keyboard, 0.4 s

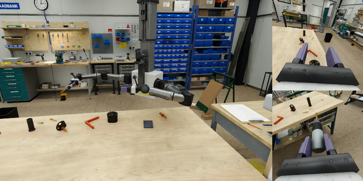R -766 521 1791, -22 32 -92, -97 0 24, 37. L -105 378 1198, -99 -1 13, 13 0 99, 56. Base. Camera 689, 0 32 95, 100 1 0

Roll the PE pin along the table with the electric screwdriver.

R> x37
